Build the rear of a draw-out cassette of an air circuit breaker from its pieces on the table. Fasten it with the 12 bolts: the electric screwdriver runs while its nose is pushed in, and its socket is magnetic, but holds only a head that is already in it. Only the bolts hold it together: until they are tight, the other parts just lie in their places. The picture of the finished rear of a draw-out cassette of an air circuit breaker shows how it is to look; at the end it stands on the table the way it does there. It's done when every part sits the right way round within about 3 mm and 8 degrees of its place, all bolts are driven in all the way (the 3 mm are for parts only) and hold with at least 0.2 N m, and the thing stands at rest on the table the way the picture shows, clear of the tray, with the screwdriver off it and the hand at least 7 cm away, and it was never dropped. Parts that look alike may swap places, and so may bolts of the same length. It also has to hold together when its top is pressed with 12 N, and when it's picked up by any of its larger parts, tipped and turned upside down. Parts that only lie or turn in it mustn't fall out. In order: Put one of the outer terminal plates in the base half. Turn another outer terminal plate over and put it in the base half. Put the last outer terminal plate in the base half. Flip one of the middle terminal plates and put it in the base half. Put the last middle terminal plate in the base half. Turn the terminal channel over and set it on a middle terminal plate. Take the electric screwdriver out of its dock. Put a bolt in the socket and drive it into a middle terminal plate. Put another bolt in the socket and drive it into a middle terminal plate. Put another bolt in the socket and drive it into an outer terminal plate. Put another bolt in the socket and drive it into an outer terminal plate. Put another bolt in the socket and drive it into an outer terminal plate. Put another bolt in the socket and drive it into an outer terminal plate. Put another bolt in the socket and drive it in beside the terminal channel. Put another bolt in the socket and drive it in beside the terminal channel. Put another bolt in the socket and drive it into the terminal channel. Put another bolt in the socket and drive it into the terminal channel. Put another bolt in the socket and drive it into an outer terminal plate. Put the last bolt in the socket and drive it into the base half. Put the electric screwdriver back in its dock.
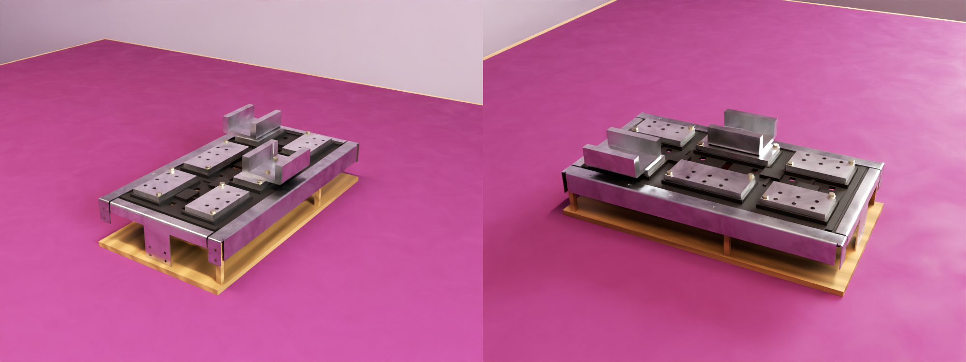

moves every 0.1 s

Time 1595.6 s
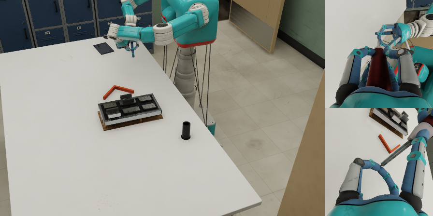C538 R452770746504557418401511503000t500495611i590500614m500506611r410500614e443739862 L447748725517570570442450564026t500521622i520500622m500481622r481500622e502697654

Li462492469m499540467r538492469
R500499499 Li462492470m499539468r538492470
R501499499 Li462492470m499539468r538492470
R501498499 Li462492470m499539468r538492470
R501497500 Li462492470m499539468r538492470
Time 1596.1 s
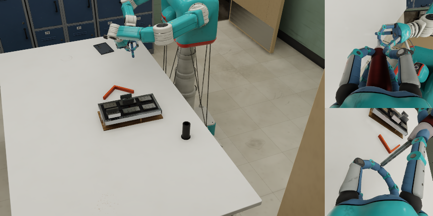C538 R452771745504557418401511503000t500495611i590500613m500506611r410500614e443739862 L447748724517570569442450564026t500521622i520500622m500481622r481500622e502697654

Li462492470m499540468r538492470
R501498501 Li462492469m499540467r538492469
R502498501500500500500 Li462492469m499540467r538492469
R502499502 Li462492469m499540467r538492469
R501499502 Li462492470m499539468r538492470
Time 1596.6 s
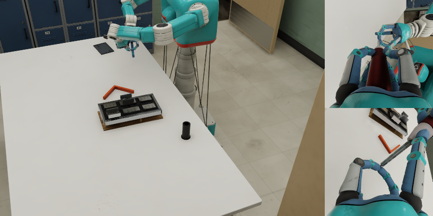C538 R452770746504556417401511503000t500495611i590500614m500506611r410500614e444739862 L447748725517570570442450564026t500521622i520500622m500481622r481500622e502697654

R501500502500500500500 Li462492469m499540467r538492469
R501500502499500501500 Li462492469m499540467r538492469
R502501503 Li462492469m499540467r538492469
R502501504 Li462492469m499540467r538492469
R502502505 Li462492470m499539468r538492470
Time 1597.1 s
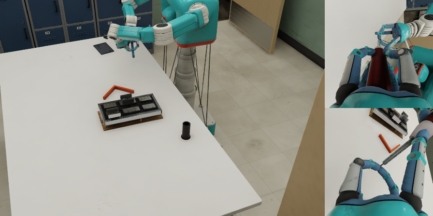C538 R453771747503556417401510503000t500494611i590500614m500506611r410500614e444740864 L447748725517570570442450564026t500521622i520500622m500481622r481500622e502697654

R502502505 L501497500i462492469m499540467r538492469
R502501504 Li462492469m499540467r538492469
R502500502 Li462492469m499540467r538492469
Li462492470m499539468r538492470
Li462492470m499539468r538492470
Li462492469m499540467r538492469
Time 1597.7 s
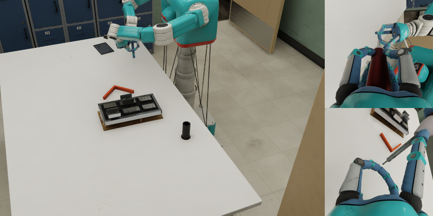C538 R453773749503556417401510503000t500495610i590500614m500505611r410500614e445741865 L447748725517570570442450564026t500521622i520500622m500481622r481500622e502697654

Li462492469m499540467r538492469
Li462492469m499540467r538492469
Li462492470m499539468r538492470
Li462492470m499539468r538492470
Li462492469m499540467r538492469
Li462492469m499540467r538492469
Li462492469m499540467r538492469
Li462492470m499539468r538492470
Li462492470m499539468r538492470
Li462492469m499540467r538492469
Li462492469m499540467r538492469
Li462492469m499540467r538492469
Li462492470m499539468r538492470
Li462492470m499539468r538492470
Li462492469m499540467r538492469
Li462492469m499540467r538492469
Rr496500497 Li462492469m499540467r538492469
